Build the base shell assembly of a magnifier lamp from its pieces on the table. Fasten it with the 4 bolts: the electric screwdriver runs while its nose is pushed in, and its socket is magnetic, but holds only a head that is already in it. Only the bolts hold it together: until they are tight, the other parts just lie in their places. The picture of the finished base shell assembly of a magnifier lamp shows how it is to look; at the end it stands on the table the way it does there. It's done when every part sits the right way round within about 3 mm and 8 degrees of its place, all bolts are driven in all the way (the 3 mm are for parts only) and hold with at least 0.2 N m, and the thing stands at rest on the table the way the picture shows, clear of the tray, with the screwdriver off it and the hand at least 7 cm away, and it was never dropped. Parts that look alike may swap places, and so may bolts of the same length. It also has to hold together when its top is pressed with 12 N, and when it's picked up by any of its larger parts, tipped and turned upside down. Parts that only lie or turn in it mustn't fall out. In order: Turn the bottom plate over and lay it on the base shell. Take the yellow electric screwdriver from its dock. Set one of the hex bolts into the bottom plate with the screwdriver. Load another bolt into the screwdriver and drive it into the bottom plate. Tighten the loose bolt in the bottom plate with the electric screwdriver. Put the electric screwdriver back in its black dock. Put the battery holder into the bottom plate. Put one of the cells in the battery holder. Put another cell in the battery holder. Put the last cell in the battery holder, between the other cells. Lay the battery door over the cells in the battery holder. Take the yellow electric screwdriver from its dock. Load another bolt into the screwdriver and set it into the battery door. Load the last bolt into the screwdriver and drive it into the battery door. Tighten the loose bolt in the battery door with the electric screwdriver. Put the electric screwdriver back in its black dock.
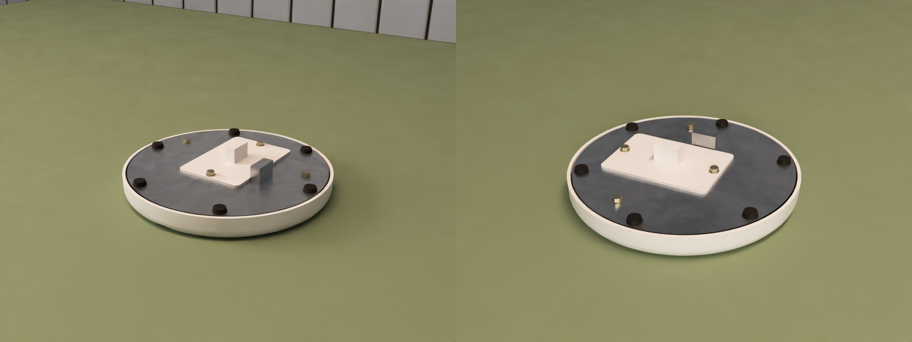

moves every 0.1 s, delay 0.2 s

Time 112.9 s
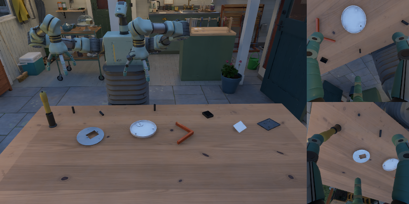C531 R367608527501600500600499501142t500418647i571541647m429541647e322577571 L476610508500600500400500499142t500582647i571459647m429459647e536563549

B500467500
B499477500
L502499502 B499488500
hold
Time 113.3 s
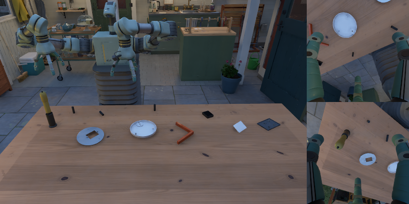C531 R352608527500600500600500501142t500418647i571541647m429541647e305577570 L461610508500600500400500499142t500582647i571459647m429459647e520564549

hold
hold
hold
hold
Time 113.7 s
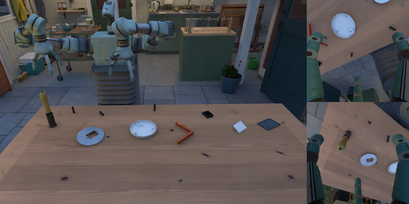C531 R351608527500600500600500501142t500418647i571541647m429541647e302577570 L460610508500600500400500499142t500582647i571459647m429459647e517564550

hold
hold
hold
hold
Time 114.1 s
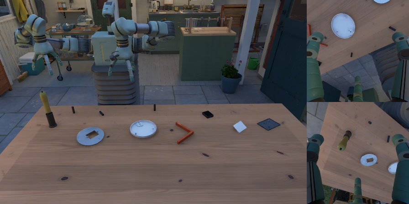C531 R350608527500600500600500501142t500418647i571541647m429541647e302577571 L459610508500600500400500499142t500582647i571459647m429459647e516563549

hold
hold
hold
hold
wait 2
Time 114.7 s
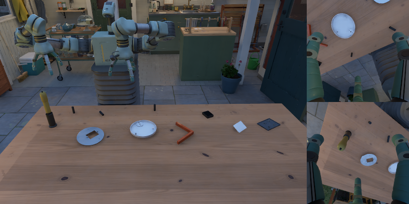C531 R350608527500600500600500501142t500418647i571541647m429541647e302577571 L460610508500600500400500499142t500582647i571459647m429459647e516563549

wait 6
R501500502 L502499502
R502503504 L506499503
R504509508 L513500505
R507518513 L524500508
R510528518 L536500512
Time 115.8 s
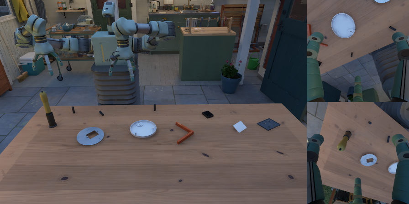C531 R350609528500600500600500501142t500418647i571541647m429541647e302577571 L460610509500600500400500499142t500582647i571459647m429459647e517563549

R512538524 L548499516
R514545529 L556498519
R515549532 L562497520
R516549530500497500500 L562497519
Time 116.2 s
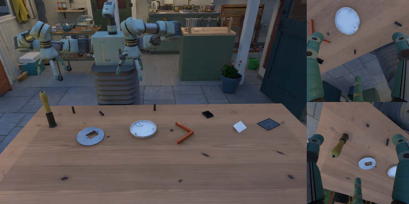C531 R353619533500600500600500501142t500418647i571541647m429541647e300584571 L472610512500600500400500499142t500582647i571459647m429459647e525564554

R517545522500491500500 L556498516
R519537512500482500500 L545500513
R522526498500470499500 L532500510
R525516486500460499500 L520499508
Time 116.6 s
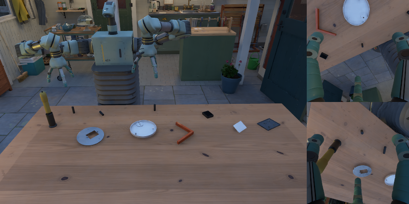C531 R359635542500600499600500506142t500418647i571541647m429541647e297595571 L492610518500600500400500499142t500582647i571459647m429459647e540565565

R527506475500451500500 L511499505
R528501469500446500500
R528499466500444500500
R528501465500443500500t500501501i499499501m501499501
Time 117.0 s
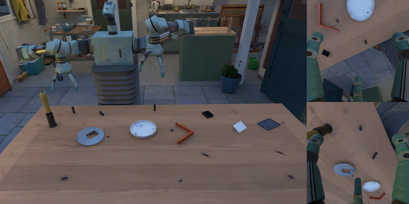C531 R367641537500600500587500550142t500418647i571541647m429541647e302598565 L499610520500600500400500499142t500582647i571459647m429459647e546566571

R527505465499443500500t500507502i491495503m509495503
R524509465499442500500t500515504i480489506m520489506
R521513465499442500500t500526505i465480505m535480505
R517517465499442500500t500525503i467481502m533481502
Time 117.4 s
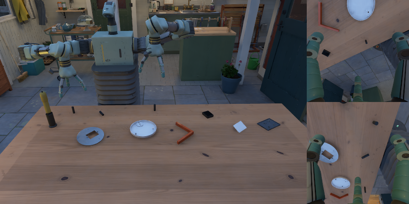C531 R376642526500600500538500592138t500422648i566538649m434538649e311593555 L499610520500600500400500499142t500582647i571459647m429459647e546566571

R515520465499443499500t500526499i466480495m534480495
R513522465500443499500t500516497i482489494m518489494
R512523465500443499500t500493495i515508495m485508495
R512524464499442500500t500492496i521512498m479512498
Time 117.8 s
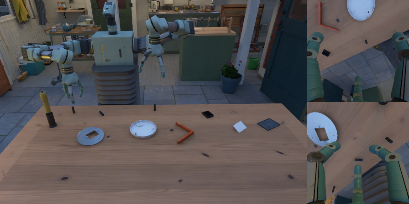C531 R382648513500600500473500596055t500454651i526515650m474515650e320592549 L499610520500600500400500499142t500582647i571459647m429459647e546566571

R512524464499442500500t500485498i525515499m475515499
R513524465499442500500t500501499i506504499m494504499
R513522465499442499500t500495499i508505499m492505499
R514521466499442499500t500499499i503502499m497502499
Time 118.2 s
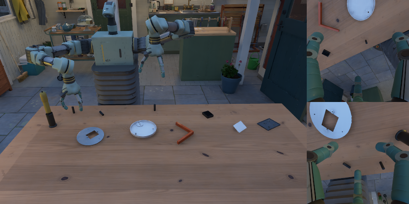C531 R386656501500600501419500559091t500445647i546526647m454526647e328593543 L499610520500600500400500499142t500582647i571459647m429459647e546566571

R514522465499441499500t500497500
R514524466499441500500t500503500i498499500m502499500
R513526466499442500500t500512500i487492500m513492500
R513526467499446500500t500521498i476486497m524486497
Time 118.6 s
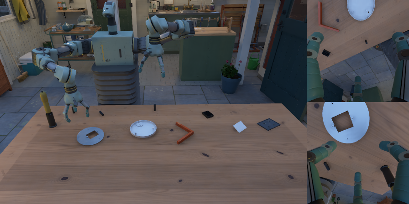C531 R391664489501600501400501496097t500443646i549529646m451529646e339595538 L499610520500600500400500499142t500582647i571459647m429459647e546566571

R512527469499454500500t500530494i464479489m536479489
R511527473499463500500t500495500i506503500m494503500
R508526479499475500500t500485502
R505523485499484500500
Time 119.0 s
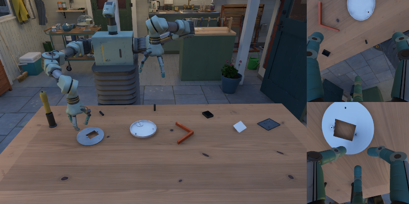C531 R395673477500600501420500441037t500469643i521512642m479512642e352600533 L499610520500600500400500499142t500582647i571459647m429459647e546566571

R503517490
R502511494
hold
hold
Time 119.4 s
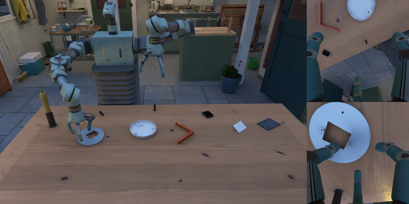C531 R397681471500600500432500427083t500450647i543524646m457524646e362606532 L499610520500600500400500499142t500582647i571459647m429459647e546566571

hold
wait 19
R499502502
R498508502
R498515503
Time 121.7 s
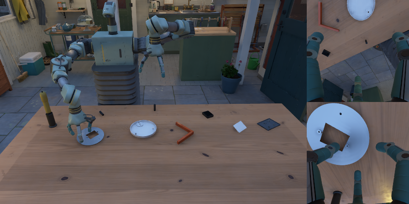C531 R398682471500600500432500427084t500450647i543525646m457525646e363607531 L499610520500600500400500499142t500582647i571459647m429459647e546566571

R498520502
R499521503
R499520502t500502500i498499500m502499500
R498515502t500503500i496498500m504498500
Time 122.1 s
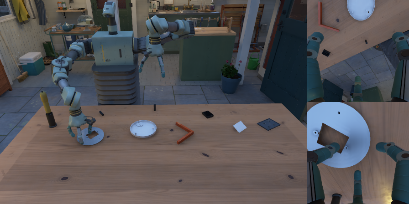C531 R397686471500600500432500427084t500450647i543525646m457525646e364610532 L499610520500600500400500499142t500582647i571459647m429459647e546566571

R498510502t500509499i488494499m512494499
R499505502t500516498i481489497m519489497
Rt500500501i501501500m499501500
R500500502t500495501i507503501m493503501
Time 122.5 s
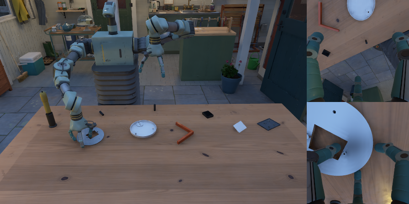C531 R397692471500600500432500427075t500454646i539522646m461523646e365614532 L499610520500600500400500499142t500582647i571459647m429459647e546566571

Rt500500501i503500501m496501501
Rt500503500i496497500m504497500
Rt500511498i485492497m514492498
Rt500517496i478487494m521487494
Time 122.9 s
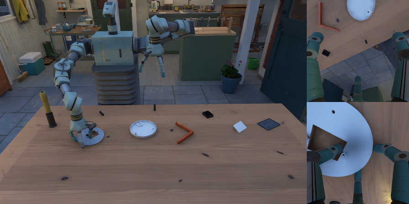C531 R397693471500600500432500427072t500456647i539522646m463522646e366614532 L499610520500600500400500499142t500582647i571459647m429459647e546566571

Rt500517496i480488494m521487494
Rt500520495i483486494
R497497501t500521495i492492498m510492497
R497497500t500521494i496493499m507492498
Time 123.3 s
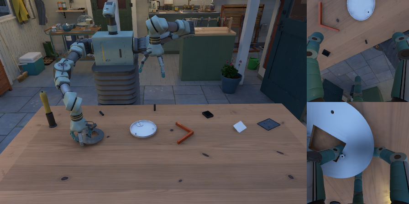C531 R398693471500600500432500427045t500462646i522514643m477515644e366615532 L499610520500600500400500499142t500582647i571459647m429459647e546566571

Rt500518495i496492499m506491498
Ri495491498m506489497
Ri495490497m506488497
Ri496490497m505488497
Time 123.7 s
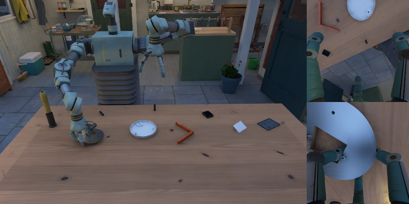C531 R398693471500600500432501427038t500466646i519513643m481514643e366615532 L499610520500600500400500499142t500582647i571459647m429459647e546566571

hold
Ri497490497m505488496
R498498501500500500500m504488496
Rt500519494m504488497
Ri498491498m503489497
R499498502
Rm503489497
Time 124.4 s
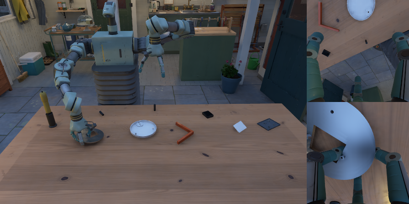C531 R397693471500600501432501427038t500465646i520510643m480511643e366615532 L499610520500600500400500499142t500582647i571459647m429459647e546566571

Ri498491498
Ri499491498m502488497
hold
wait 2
R499496502m503490498
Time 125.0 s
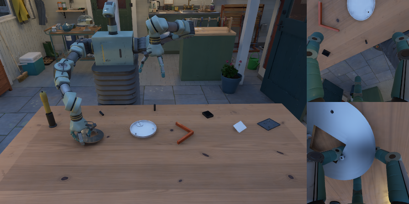C531 R397693471500600501432501427038t500465646i521509643m479510643e366615532 L499610520500600500400500499142t500582647i571459647m429459647e546566571

R499494502
R499491502
R499487502m504490497
R497485500
R495485498
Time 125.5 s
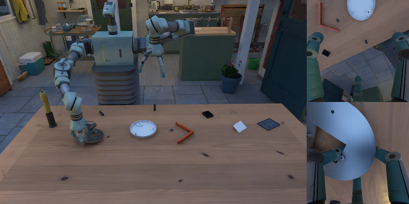C531 R397692471500600501432500426038t500465646i521508643m478509644e365614532 L499610520500600500400500499142t500582647i571459647m429459647e546566571

R490488492t500518493
R486491487t500518493i496496499
R484493485t500517493m504495498
R487493488
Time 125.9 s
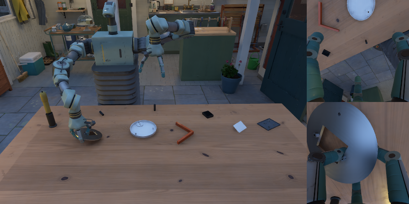C531 R396688470500600500432500426033t500470645i521506643m479506643e365612532 L499610520500600500400500499142t500582647i571459647m429459647e546566571

R494489495
R502485505i497496498m504496498
R509482512t500516494i493494497m508494497
R511481518
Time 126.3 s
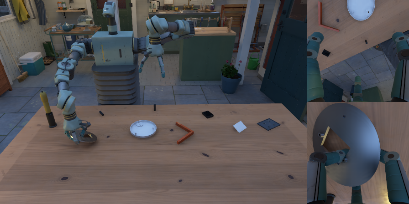C531 R392687465500600501432501427028t500475643i520506643m480506643e371613531 L499610520500600500400500499142t500582647i571459647m429459647e546566571

R514481520t500512496i493495498m507495498
R515482521t500510497i494496499m505496499
R517483522t500510496m505497499
R518485522t500510496i495497499m505497499
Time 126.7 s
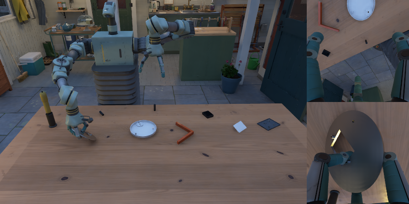C531 R396682469500600500432500426013t500484641i514502641m487502641e365607531 L499610520500600500400500499142t500582647i571459647m429459647e546566571

R518487522t500510496i495497499m506496499
R518489522m505497499
R518492523t500508496i495497498m506497498
R518496523t500505499i488498494m507495496
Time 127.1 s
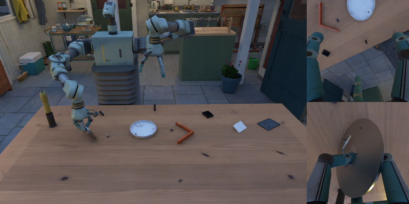C531 R402677475500600500432500427003t500490640i509500641m491500641e361603532 L499610520500600500400500499142t500582647i571459647m429459647e546566571

R518499522t500505499m511498494
R517501522i489497494m511497494
R515502519499500500500t500506498i489496494m512497494e502507500
R512504516t500506498 Le498501497
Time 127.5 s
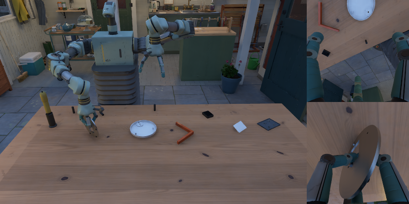C531 R408676482500600500432500427000t500491641i507501641m493500641e360601532 L499610520500600500400500499142t500582647i571459647m429459647e546566571

R506503509498500501500t500504499i492497496m508498496
R501500504498500502500t500497502i499501501m500502501
R497498500497500503500t500484504i514510504m486510504
R496499499497500503500t500486504i511508504m488509504
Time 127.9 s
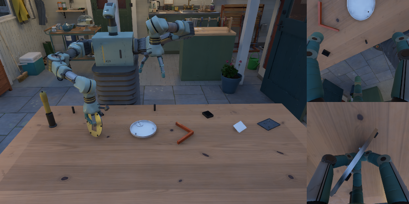C531 R413677488500600499432499427000t500492642i507502642m494502642e360602532 L499610520500600500400500499142t500582647i571459647m429459647e546567571

R495497497496500503500t500486502i513509503m486509503
R495497497496500503500t500490501
R496497498496500503500t500488500i509505501m491505501
R498497499496500504500t500481499i514508500m487508500
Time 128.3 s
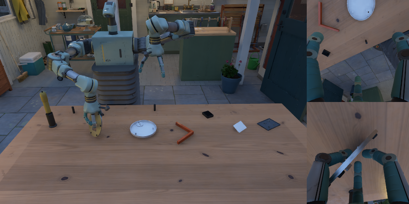C531 R412677487496600495432494427027t500477647i518510646m482510646e360600532 L499610520500600500400500499142t500582647i571459647m429459647e546567571

R501498503495500505500t500480498i514508500m487507500
R505498508494500506500t500484499
R509499512492500507500t500492499
R512500515491500508500t500498500m498501500
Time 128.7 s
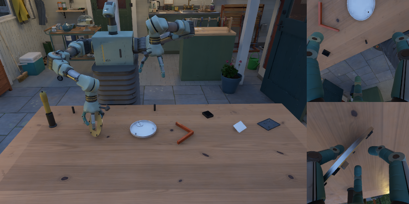C531 R412676486492599491433487427061t500456646i531518647m469518647e361599532 L499610520500600500400500499142t500582647i571459647m429459647e546567571

R513502516490500509500t500503500
R513503516490500509500t500505501
R513505516490500509500t500507501
R513506516490500509500t500507501e527503499
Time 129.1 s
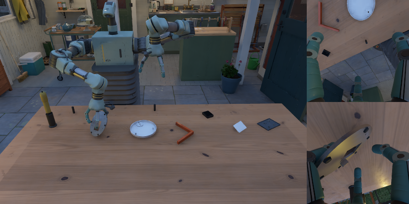C531 R415677490483597481434474429073t500448645i536521647m465520646e366596532 L499610520500600500400500499142t500582647i571459647m429459647e546567571

R514506517490500509500t500507501
R513507516490500509500t500506500
R512508516491500509500
R512510515492500508500t500503500
